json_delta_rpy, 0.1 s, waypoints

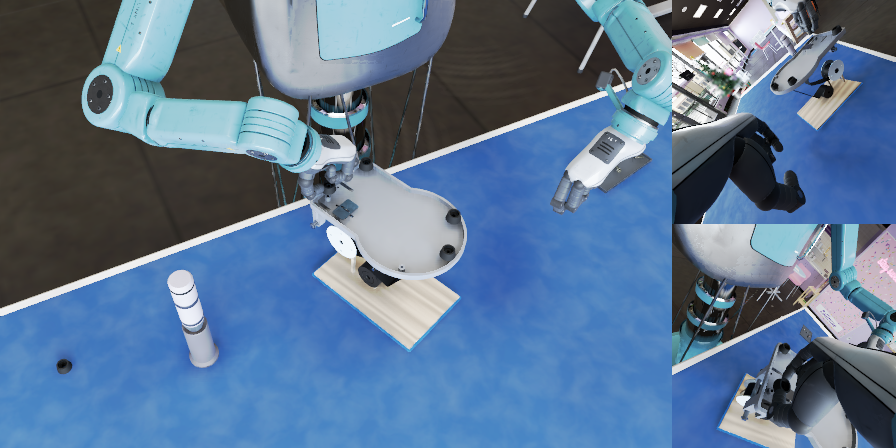R 340 -183 209, 0 0 -100, -17 99 0, 9, tips 17 30 107, 18 62 108, 6 45 62. L 518 156 191, 0 0 -100, -26 97 0, 21, tips 17 -22 106, 17 -72 108, 6 -43 74. Base. Camera 963 -477 980, -56 28 -78, 44 90 0

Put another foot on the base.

{"right": {"position": {"x": -1.5, "y": -1.2, "z": -11.1}, "rotation": {"roll": 0.1, "pitch": -0.3, "yaw": -0.5}, "grip": 0.00, "thumb": {"thumb_x": -0.2, "thumb_y": 4.7, "thumb_z": -2.9}, "index": {"index_x": 2.1, "index_y": -7.7, "index_z": -3.1}, "middle": {"middle_x": 0.0, "middle_y": 0.0, "middle_z": -0.1}}, "left": {"position": {"x": -0.1, "y": 0.0, "z": 0.8}, "rotation": {"roll": 0.1, "pitch": 0.2, "yaw": 0.3}, "grip": 0.21, "thumb": {"thumb_x": -0.1, "thumb_y": -0.1, "thumb_z": 0.1}, "index": {"index_x": 0.5, "index_y": 0.9, "index_z": -0.1}, "middle": {"middle_x": 0.0, "middle_y": 0.0, "middle_z": 0.1}}, "base": {"forward": 0.6, "left": 0.0, "turn_left": 0.0}}
